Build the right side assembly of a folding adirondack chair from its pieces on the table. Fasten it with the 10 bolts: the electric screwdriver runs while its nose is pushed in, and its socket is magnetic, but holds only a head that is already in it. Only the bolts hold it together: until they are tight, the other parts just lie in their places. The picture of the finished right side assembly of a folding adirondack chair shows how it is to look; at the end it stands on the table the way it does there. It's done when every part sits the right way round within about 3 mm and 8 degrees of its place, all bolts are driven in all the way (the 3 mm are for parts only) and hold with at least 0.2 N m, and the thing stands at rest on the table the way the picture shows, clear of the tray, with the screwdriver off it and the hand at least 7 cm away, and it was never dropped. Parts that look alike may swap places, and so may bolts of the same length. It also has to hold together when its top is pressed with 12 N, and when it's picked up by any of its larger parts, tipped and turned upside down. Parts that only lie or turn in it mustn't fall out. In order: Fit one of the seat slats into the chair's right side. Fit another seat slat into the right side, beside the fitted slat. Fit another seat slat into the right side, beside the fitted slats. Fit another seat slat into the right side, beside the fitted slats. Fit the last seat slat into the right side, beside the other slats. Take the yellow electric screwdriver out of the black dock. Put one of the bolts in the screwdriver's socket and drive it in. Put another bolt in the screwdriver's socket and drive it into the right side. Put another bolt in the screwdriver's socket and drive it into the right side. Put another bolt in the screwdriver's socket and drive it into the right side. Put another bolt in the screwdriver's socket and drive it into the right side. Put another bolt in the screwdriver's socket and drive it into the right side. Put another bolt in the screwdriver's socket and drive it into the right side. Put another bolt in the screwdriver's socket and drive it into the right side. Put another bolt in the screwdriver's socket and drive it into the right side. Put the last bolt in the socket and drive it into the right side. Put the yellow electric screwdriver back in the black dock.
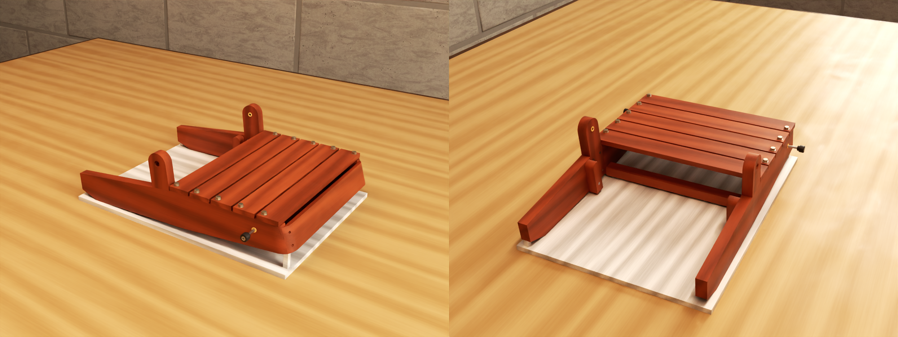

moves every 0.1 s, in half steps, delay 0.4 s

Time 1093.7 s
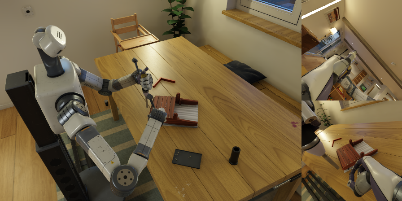C539 R485713477441565547575524562000t518541605i519554607m507545563r490543556l478542551e462687364 L473657476460476411410531532000t569407580i522451586m505456582r489459578l471454574e408719559

R500504512506486537500
R498504512506486537500
R498506512506486535500
R498506512506486537500e515522540
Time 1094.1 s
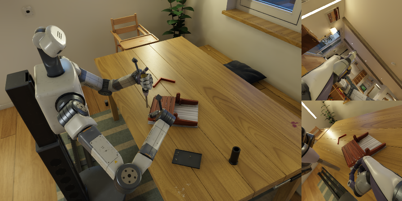C539 R484713479425549544563537568000t518541605i519554607m507545563r490543556l478542551e464692370 L473657476461476411410531532000t569407580i522451586m505456582r489459578l471454574e408719559

R498506512506486537500
R498506511504486538500
R496506511506486535500
R498506512506486535500
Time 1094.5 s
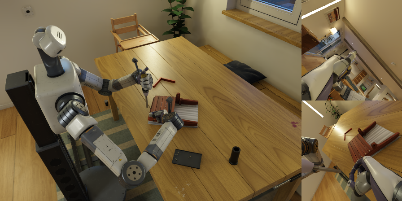C539 R483713481411526538546548575000t518541605i519554607m507545563r490543556l478542551e467698378 L473657476460476411410531532000t569407580i522451586m505456582r489459578l471454574e408719559

R496506513506486537500
R494506513506486537500
R490502512506488534500
R488498510505490530500
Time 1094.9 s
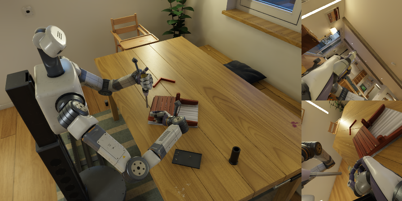C539 R483714483404500529525554581000t518541605i519553607m507545563r490543556l478542551e469703386 L473657476460476411410531532000t569407580i522451586m505456582r489459578l471454574e408719559

R481492507502492522500
R479488506500494514500
R483488505501496508500
hold
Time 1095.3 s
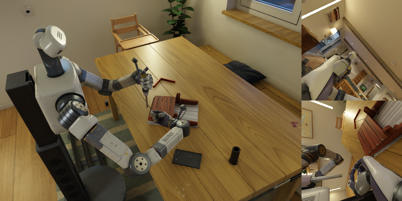C539 R482714486405475520504554584000t518541605i519553607m507545563r490543556l478542551e469708395 L473657476460476411410531532000t569407580i522451586m505456582r489459578l471454574e408719559

hold
R498500500
hold
hold
